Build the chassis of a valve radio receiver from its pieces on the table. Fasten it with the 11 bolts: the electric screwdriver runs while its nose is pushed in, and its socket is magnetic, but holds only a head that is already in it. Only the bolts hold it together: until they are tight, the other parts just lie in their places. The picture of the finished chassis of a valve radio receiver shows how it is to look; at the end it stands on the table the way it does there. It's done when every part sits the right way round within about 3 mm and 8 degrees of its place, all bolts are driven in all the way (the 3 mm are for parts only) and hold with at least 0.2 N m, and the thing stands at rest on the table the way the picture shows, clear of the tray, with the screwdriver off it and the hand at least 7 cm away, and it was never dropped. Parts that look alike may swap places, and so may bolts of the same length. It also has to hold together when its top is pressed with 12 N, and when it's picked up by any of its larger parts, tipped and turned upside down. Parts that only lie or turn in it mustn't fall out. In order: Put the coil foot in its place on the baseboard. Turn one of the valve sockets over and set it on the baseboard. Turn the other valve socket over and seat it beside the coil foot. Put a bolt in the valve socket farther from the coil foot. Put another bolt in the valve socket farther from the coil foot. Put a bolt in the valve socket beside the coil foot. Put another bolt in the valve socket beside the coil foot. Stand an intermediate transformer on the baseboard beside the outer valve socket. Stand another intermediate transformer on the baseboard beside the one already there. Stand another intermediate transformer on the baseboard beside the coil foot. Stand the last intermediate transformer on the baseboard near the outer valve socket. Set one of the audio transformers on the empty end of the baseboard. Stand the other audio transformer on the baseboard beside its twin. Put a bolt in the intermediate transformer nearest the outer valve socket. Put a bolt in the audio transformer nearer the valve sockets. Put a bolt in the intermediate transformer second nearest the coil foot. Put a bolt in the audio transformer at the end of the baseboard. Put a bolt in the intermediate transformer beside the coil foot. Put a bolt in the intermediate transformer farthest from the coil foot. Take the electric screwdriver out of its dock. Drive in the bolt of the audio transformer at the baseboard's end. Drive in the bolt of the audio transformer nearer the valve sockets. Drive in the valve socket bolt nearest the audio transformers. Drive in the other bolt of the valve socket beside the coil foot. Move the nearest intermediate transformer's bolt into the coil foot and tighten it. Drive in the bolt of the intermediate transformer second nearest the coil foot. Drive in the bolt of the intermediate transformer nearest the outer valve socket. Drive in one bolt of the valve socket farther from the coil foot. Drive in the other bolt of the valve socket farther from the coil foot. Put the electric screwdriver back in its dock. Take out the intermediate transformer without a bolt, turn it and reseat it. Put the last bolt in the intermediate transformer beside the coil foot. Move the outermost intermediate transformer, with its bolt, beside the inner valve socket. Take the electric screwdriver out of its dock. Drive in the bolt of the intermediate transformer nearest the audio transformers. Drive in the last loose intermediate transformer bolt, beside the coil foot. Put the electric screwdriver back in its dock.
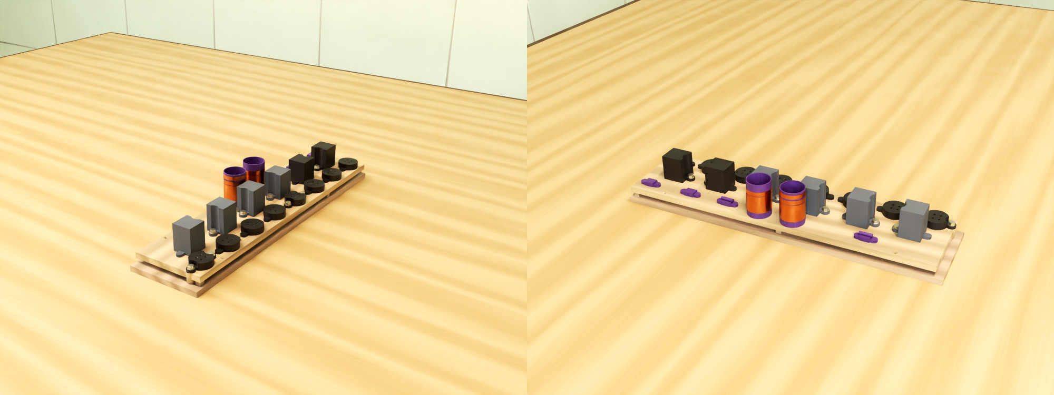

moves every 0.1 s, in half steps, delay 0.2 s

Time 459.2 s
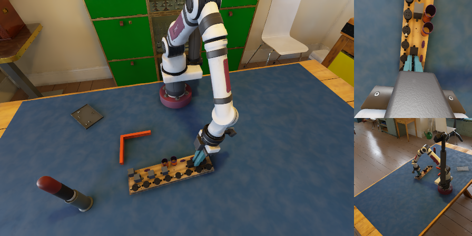C550 R514646319472595490472502596006

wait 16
R500500500500500500515
R500500500500500500504
hold
hold
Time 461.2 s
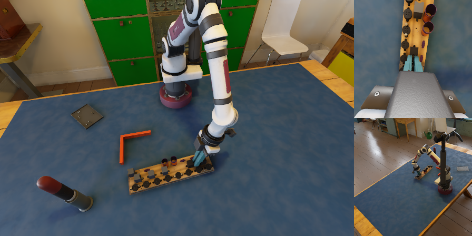C550 R514646319472595490472502596006

hold
hold
R500488500
R500464500
